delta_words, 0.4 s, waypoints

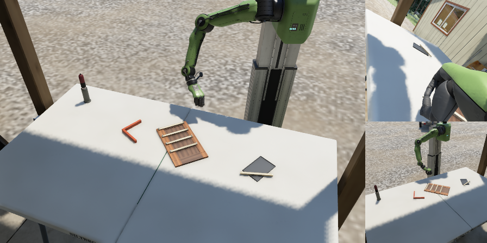R 93 1117 1442, 6 98 -21, 39 -21 -89, 0, tips 17 39 106, 19 52 108, 7 44 68, -10 41 61. Base. Camera 1197, -1 65 76, 100 1 0

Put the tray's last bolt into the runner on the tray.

R right 1 near 11 tipnear 2 ccw 1 tipleft 1t500502499i501498498m500500501r500500500 B500500500
